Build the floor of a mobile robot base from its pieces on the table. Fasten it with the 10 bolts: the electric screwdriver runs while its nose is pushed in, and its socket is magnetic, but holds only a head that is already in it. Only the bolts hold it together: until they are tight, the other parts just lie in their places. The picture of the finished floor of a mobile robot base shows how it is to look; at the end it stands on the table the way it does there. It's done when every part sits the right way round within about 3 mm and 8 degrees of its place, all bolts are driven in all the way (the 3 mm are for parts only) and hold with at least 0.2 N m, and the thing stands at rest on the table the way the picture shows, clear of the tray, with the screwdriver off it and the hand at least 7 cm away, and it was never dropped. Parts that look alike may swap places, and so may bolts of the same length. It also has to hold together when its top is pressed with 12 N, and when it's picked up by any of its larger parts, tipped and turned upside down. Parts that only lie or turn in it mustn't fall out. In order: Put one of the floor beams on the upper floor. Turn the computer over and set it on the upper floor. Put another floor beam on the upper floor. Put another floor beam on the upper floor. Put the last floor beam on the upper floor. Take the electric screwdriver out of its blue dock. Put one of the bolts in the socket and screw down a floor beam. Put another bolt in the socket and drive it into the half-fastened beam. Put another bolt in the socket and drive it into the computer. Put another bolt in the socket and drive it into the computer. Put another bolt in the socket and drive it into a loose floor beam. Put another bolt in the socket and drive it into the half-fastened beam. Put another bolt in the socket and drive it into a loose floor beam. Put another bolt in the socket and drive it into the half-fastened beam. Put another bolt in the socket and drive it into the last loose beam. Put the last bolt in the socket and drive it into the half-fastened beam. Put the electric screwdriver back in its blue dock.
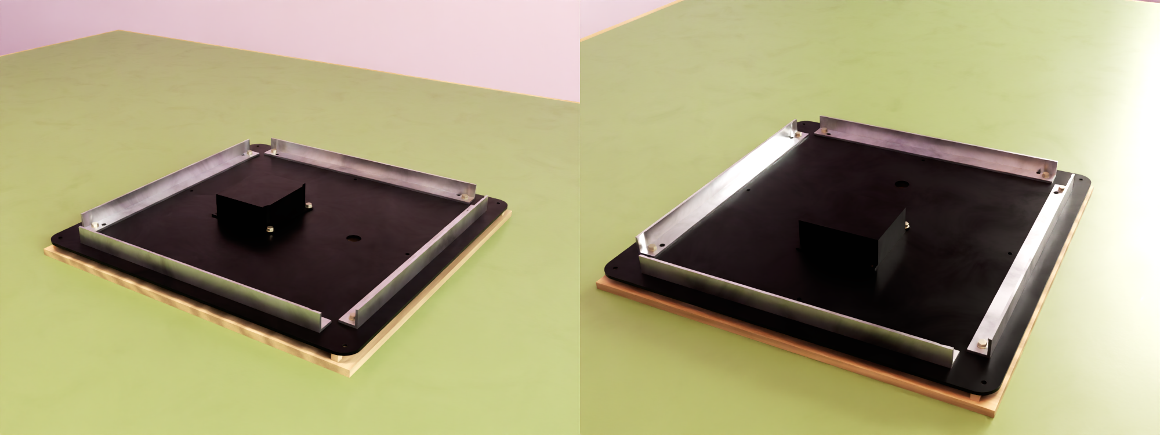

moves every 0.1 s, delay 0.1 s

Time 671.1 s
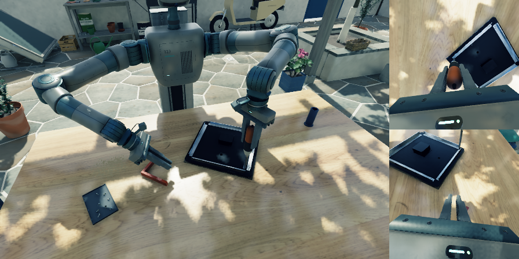C540 R466671393565575496493500400013e351598439 L547642395501600501440500580036e587569470

R469500478501522512500
R469500480502522512500
R469499481503522511500
R469499481504522511500
R468499482505522511500
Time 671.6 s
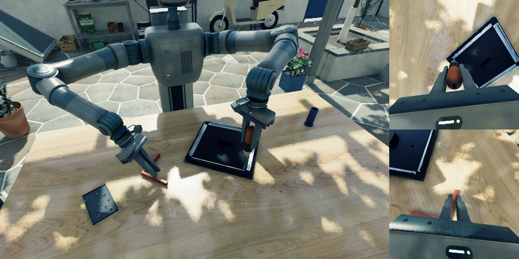C540 R453672384549585481463500407013e351589440 L547642395501600501439500580036e587569470

R468499482505522511500
R467499482506522510500
R467499482506522510500
R467499482507522510500
R468499482507522509500
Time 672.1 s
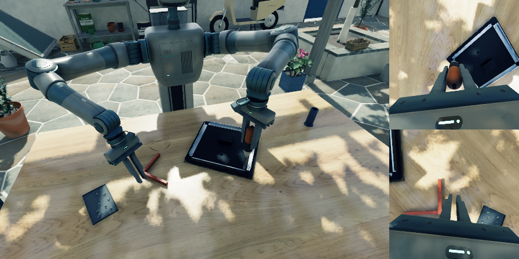C540 R440672376529592476436500423013e353584439 L547642395501600501439500580036e587569470

R468498483508522509500
R468499484509522508500e516491491
R468498485509522507500
R468498485509522507500
R468498486509522506500
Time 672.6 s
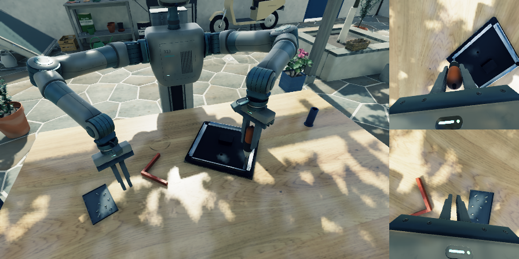C540 R427672369512597482415501447013e358581436 L547642395501600501439500580036e587569470

R469498486510522506500
R470498486510522505500
R471497486511522504500
R471497486511522503500
R472497487511522503500
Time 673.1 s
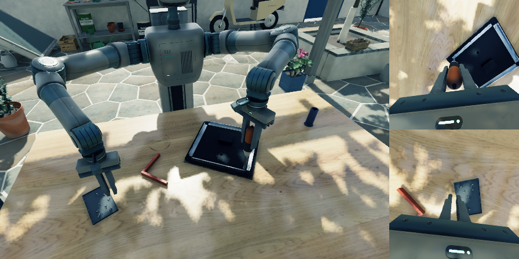C540 R414672362502600495403501476013e364582433 L547642395501600501439500580036e587569470

R472499488511521502500
R474501489510520502500
R477506490508517501500
R483511493506513501500
R489516495504509500500
